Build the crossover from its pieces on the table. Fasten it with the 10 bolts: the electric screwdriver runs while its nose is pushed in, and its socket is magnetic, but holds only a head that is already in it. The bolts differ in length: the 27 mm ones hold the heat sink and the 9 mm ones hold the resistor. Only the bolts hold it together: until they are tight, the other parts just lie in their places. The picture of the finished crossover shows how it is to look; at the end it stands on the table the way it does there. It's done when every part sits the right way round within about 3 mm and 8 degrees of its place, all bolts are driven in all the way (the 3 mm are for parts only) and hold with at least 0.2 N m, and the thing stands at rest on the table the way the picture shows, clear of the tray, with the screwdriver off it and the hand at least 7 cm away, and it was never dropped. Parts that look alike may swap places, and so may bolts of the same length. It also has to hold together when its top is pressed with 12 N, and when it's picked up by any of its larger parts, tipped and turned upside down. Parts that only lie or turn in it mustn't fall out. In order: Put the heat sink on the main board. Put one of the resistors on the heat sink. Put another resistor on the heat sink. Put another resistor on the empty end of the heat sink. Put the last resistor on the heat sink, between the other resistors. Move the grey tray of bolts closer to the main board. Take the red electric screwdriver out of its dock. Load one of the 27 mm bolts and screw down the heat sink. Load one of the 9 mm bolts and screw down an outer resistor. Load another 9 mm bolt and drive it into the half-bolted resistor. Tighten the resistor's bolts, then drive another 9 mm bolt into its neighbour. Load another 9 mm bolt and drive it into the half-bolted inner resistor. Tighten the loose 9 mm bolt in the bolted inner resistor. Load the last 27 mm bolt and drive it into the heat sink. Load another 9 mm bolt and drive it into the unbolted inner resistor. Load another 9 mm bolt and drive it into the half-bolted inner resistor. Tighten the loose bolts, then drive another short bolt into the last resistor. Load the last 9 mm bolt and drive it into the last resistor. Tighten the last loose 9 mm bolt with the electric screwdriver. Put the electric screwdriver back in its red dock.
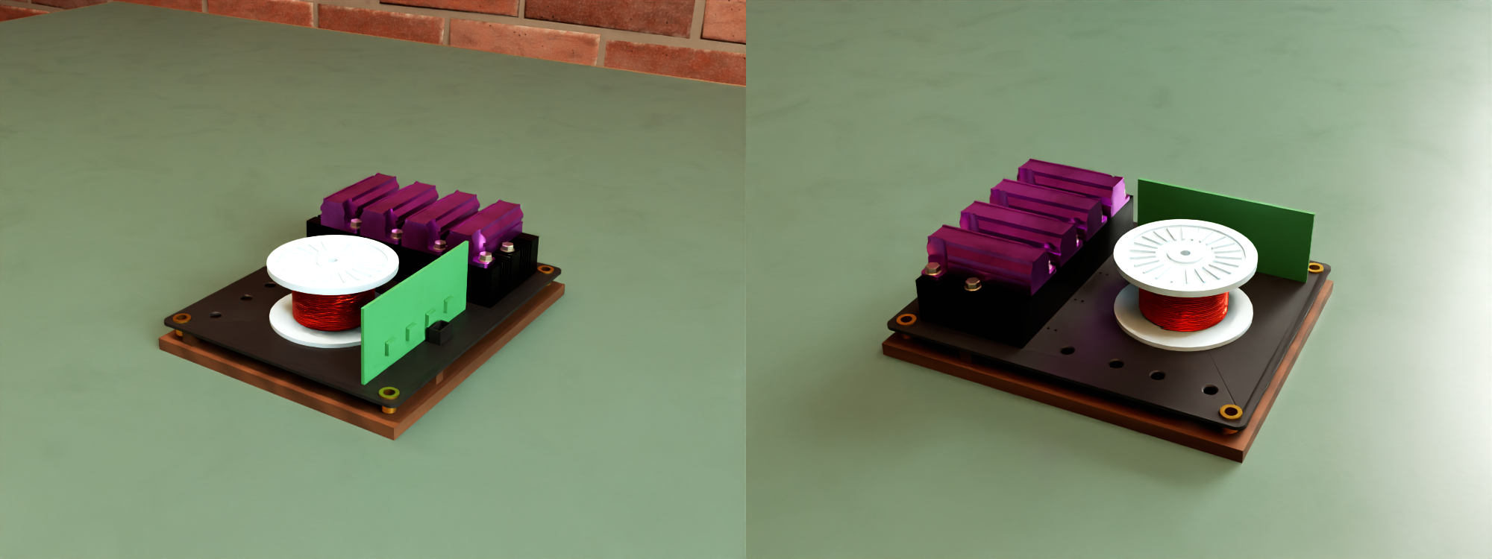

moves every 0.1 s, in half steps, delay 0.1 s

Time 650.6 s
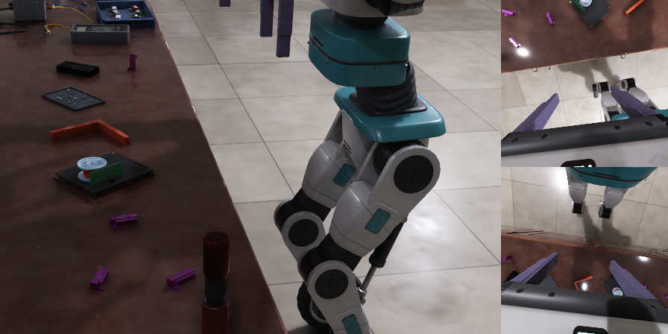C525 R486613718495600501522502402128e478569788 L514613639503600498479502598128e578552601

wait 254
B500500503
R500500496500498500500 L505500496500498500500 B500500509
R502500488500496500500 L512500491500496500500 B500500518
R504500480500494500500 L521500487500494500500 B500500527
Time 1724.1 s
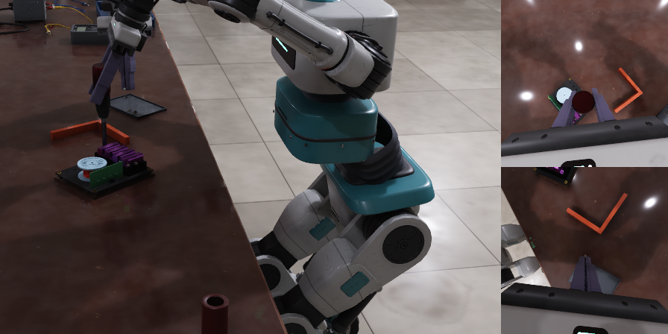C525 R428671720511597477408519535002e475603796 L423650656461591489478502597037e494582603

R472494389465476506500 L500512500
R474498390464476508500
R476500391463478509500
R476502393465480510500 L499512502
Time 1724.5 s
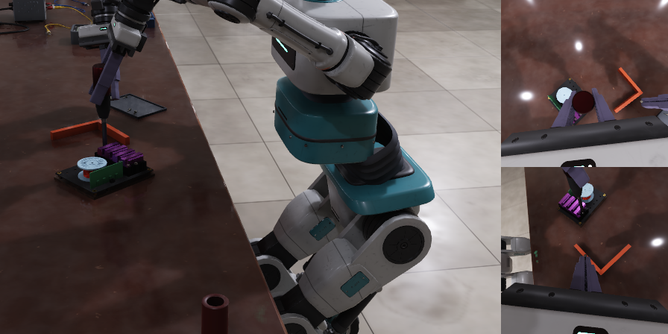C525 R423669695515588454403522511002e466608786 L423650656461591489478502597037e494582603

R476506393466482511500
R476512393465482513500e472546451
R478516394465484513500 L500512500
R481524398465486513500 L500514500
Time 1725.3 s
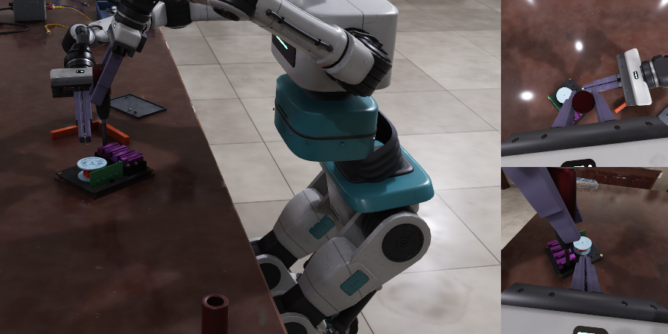C525 R416676648519558421403501477002e455634758 L423651656461591489478502597037e494581603

R504530472497500501500
R501518485
R500512496
R500510500
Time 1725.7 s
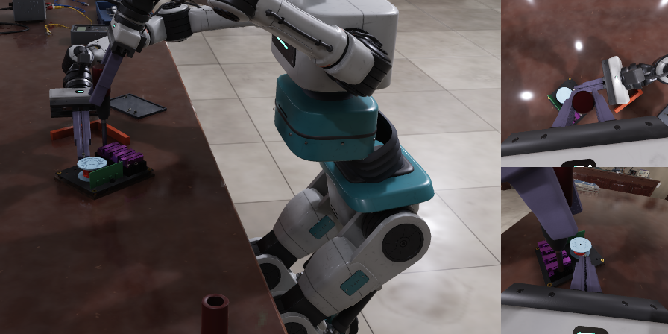C525 R417681643519556420403499477002e456637755 L422651656461592489478502597037e494581603

R502510501
R500508500
R500504500
hold
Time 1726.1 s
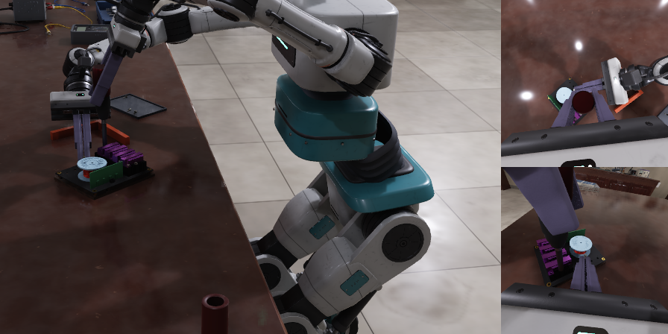C525 R417682643519556420403499477002e456637755 L423651656461592489478502597037e494581603

hold
hold
hold
hold
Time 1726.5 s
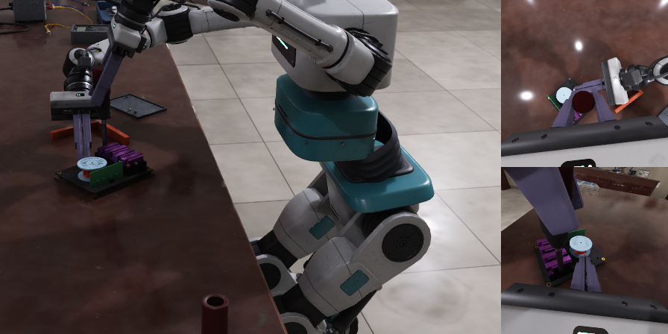C525 R417682643519556420403499477002e456637755 L423651656461592489478502597037e494581602

L500512500
hold
L500512500
hold
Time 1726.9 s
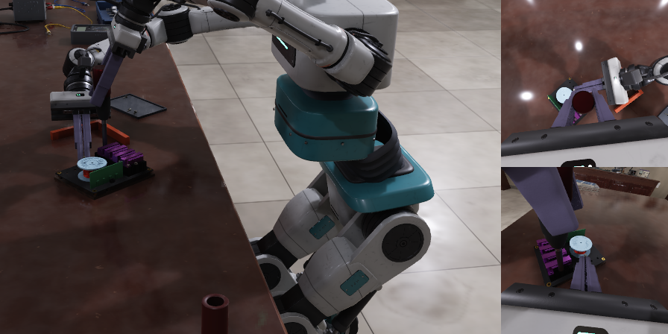C525 R417682643519556420403499477002e456637755 L423651656461591489478502597037e494581602

hold
hold
L500512500
hold
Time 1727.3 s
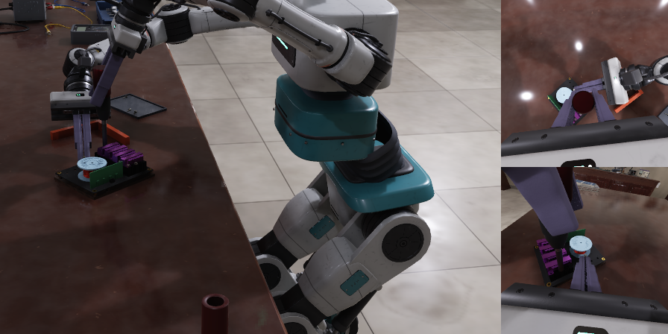C525 R417682643519556420403499477002e456637755 L423651656461591489478502597037e494581602

L499514502
hold
hold
hold
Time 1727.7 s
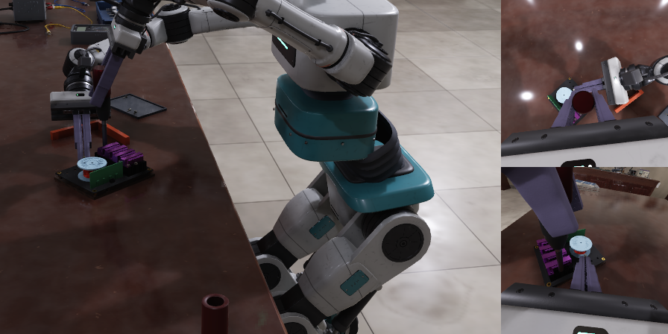C525 R417682643519556420403499477002e456637755 L423651656461591489478502597037e494581603

hold
hold
hold
L499514502
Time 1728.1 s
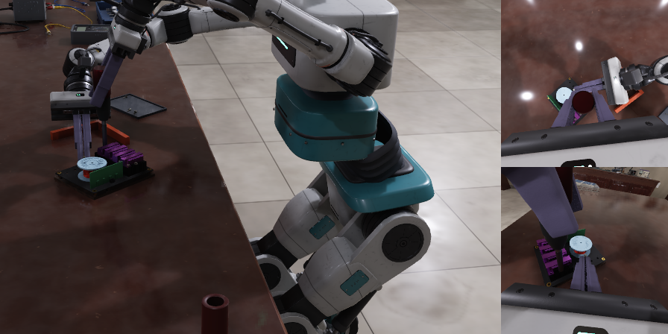C525 R417682643519556420403499477002e456637755 L423651656461591489478502597037e494581603

hold
L498514499
hold
hold
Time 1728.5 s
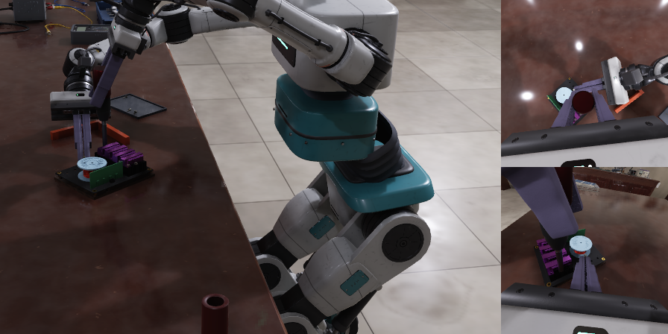C525 R417682643519556420403499477002e456637755 L423652656461592489478502597037e493582602

hold
hold
hold
hold
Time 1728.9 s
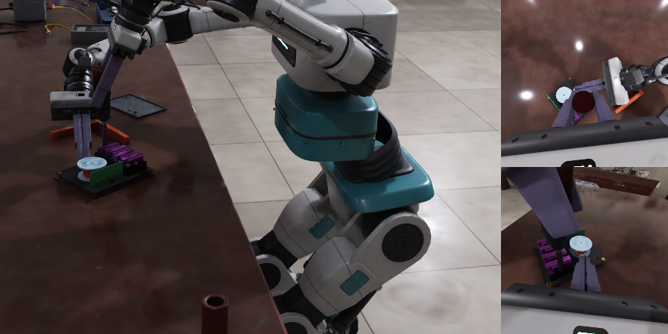C525 R417682643519556420403499477002e456637755 L423652656461591489477502597037e494582603

hold
hold
hold
hold
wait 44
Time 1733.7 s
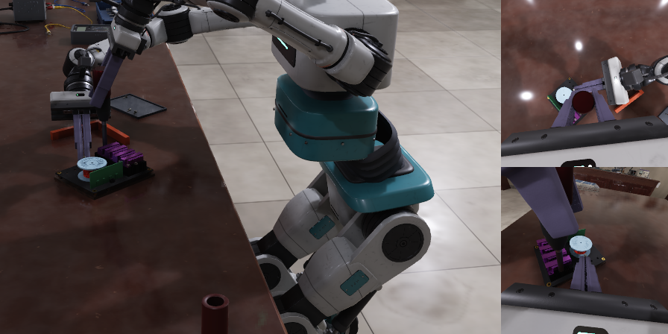C525 R417682643519556420403499477002e456637755 L423652656461592489478502597037e494582602

hold
hold
hold
hold
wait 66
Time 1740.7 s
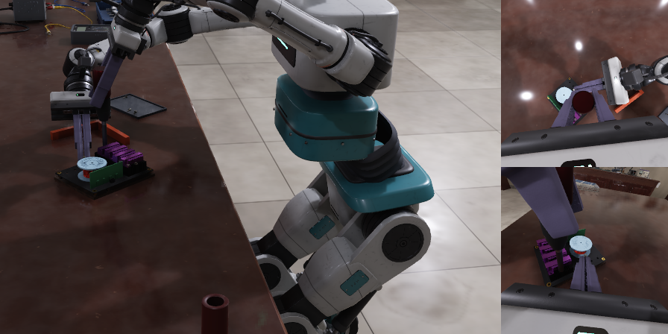C525 R417682643519556420403499477002e456637755 L423652656461591489478502597037e494582602

hold
hold
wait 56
L499512502
L499504502
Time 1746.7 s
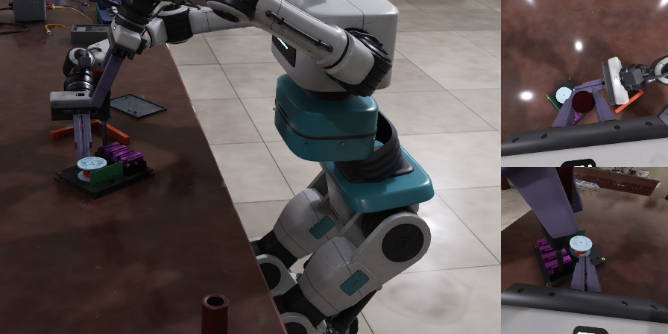C525 R417682643519556420403499477002e456637755 L423652656461591489478502597037e494582602

L497494501
L497474501
L498452504502504501500
R499498506 L510430515503518499500
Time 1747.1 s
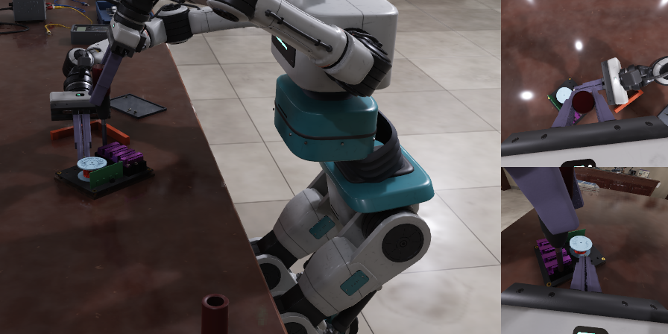C525 R417682643519556420403500476002e456637755 L422648656461592489478502598037e495580602

R496490511 L529430525500534496500
R494476524 L549438536499546497500
R492464539499502502500 L566450546500556500500
R491460559497502501500 L574462548500562500500
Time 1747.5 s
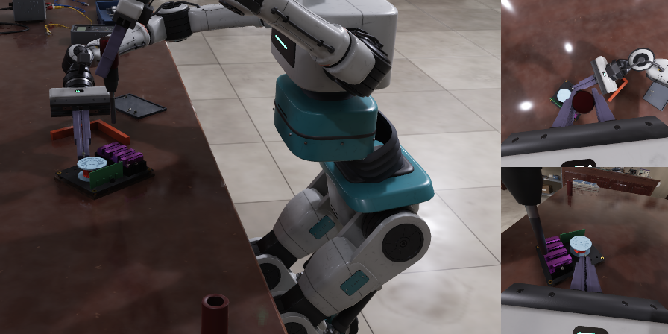C525 R416679647519557420403499477002e456635760 L430634662461592501507502600037e499577597

R491460575494504499500 L571478546502560501500e518502467
R499464584489506499500 L550508534502546501500
R512470586487508499500 L530528521502530501500
R533480577483512498500 L515532510500514500500
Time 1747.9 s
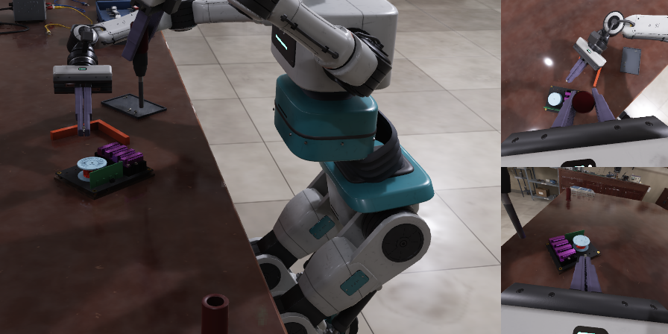C525 R415670664514552416402498482002e462634778 L443632670463591517545502589037e501579591

R554486564477516496500 L505522503
R571498541474518497500
R582512518474516497500e571528574 L500502500
R584520492478512499500
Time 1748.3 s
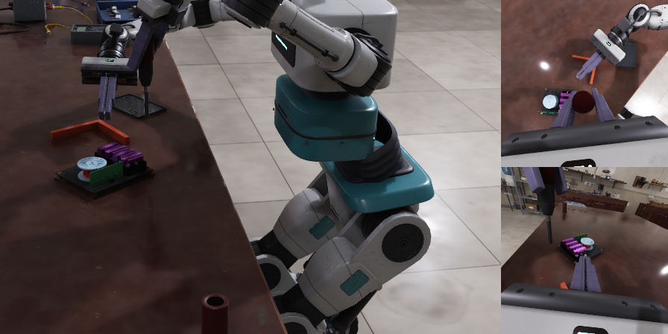C525 R428668676503537407400497495002e477639799 L444636671464591518548502588037e501581590

R580524475482510499500
R566524468488506498500
R548520467494504499500
R531512473
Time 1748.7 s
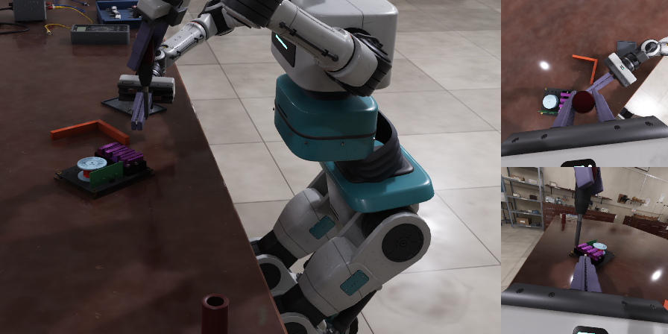C525 R442673672497526403400498502002e483645802 L444636671464591518548502588037e501580590

R519508483498500499500
R509504491
hold
hold
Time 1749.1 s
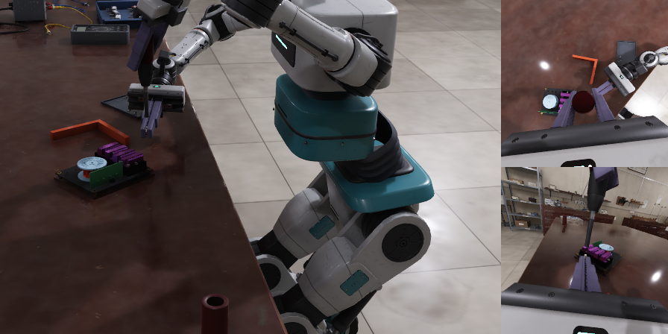C525 R447674668497524403400498503002e483648801 L444636671464591518548502588037e501580590

hold
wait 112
L501504498
L501512498
L498518499
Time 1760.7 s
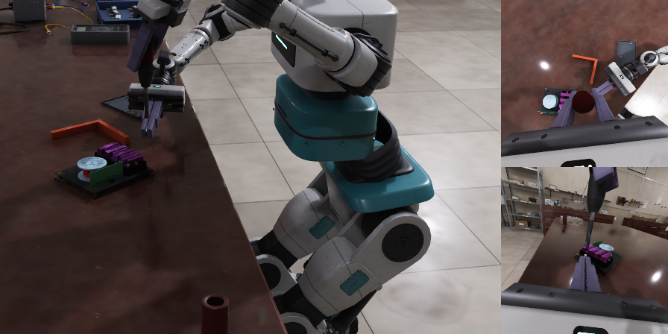C525 R447674668497524403400498503002e483648801 L444637671464591518548502588037e501581590

L498520499
L501516498
R502498501 L501510498
L498504499
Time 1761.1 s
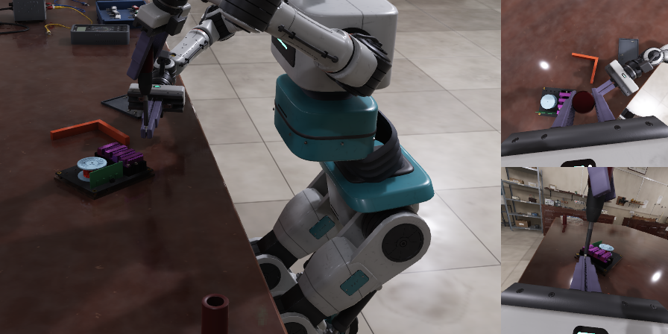C525 R447674668497524403400498503002e483648801 L444641671464591518548502588037e500582589

hold
L500500500
L501502498
L503500499
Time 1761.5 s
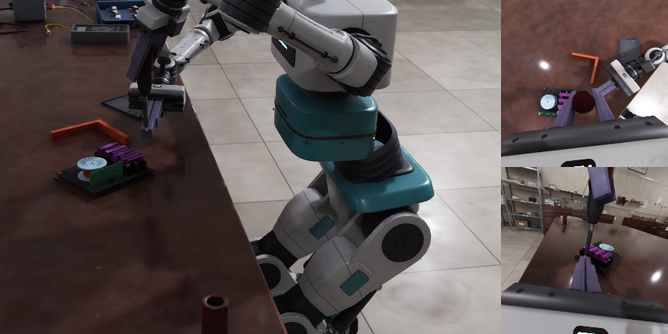C525 R447674668497525403400498503002e483647801 L444642671464591518548502588037e500583589

L503500499500496500500
L501500503500492500500
L498500504500490500500
L497502501500486500500
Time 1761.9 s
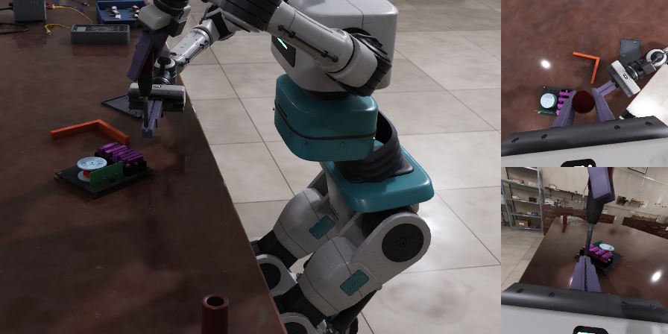C525 R447674668497525403400498503002e483647801 L444642671463592516543502590037e500582591

L496500495500480500500
L497498494502476501500
L498498492501470503500e506478517
L499498493499466502500
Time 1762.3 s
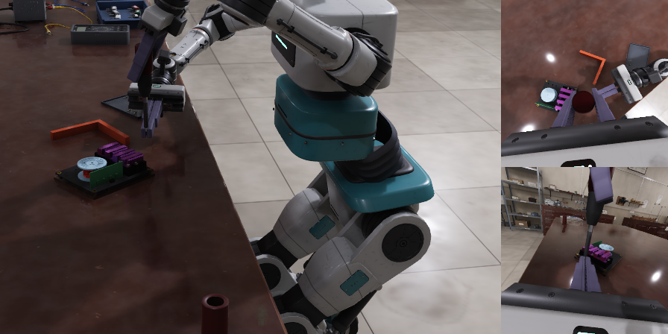C525 R447674668497525403400498503001e483647801 L443642670461592511529501596037e500580593

L501498494499464502500
L502500496500464500500
R500500500 L501500498500462500500
L499500497500462500500
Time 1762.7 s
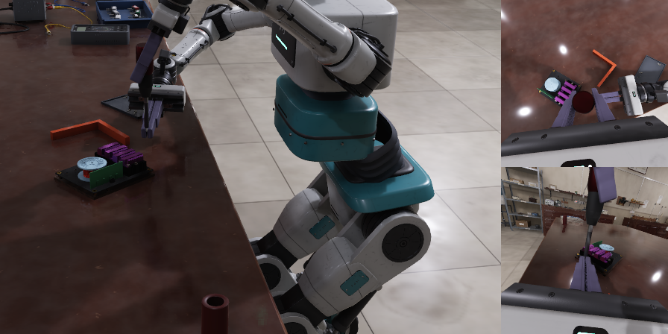C525 R447674668497525403400498503002e483647801 L443642669460592499501502600037e500575599

L498500495500462500500e500480537
L499500493502462501500
L502500492502464501500
L504500493500464500500
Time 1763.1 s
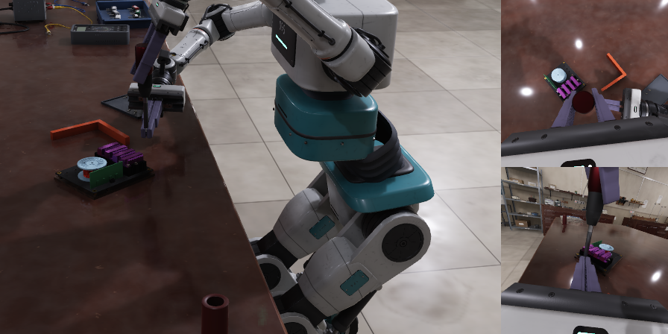C525 R447674668497525403400498503002e483647801 L443642668462592486469502595037e499571608

L504498493500462500500
L505498496499462502500
L504500497500462500500
L502500496500462500500
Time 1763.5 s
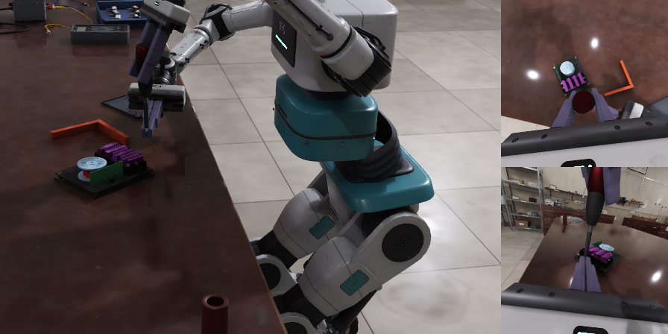C525 R447674668497525403400498503001e483647801 L444642668467591477445502584037e499570614

L502498496500464500500
L505498496500464500500
L505498496502462501500e500496530
L505500496501462503500
